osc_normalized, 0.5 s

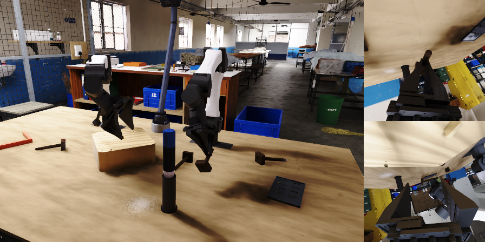R 409 72 896, -14 75 -65, -99 -5 16, 74. L 362 380 851, 48 34 -81, 0 92 39, 11. Camera 1135 604 1220, -88 -37 -30, -39 92 2

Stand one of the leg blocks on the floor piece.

[0.156, 0.080, 0.082, 0.379, -0.143, 0.316, -0.98, -0.018, -0.154, 0.147, 0.244, 0.241, -0.448, 0.98]
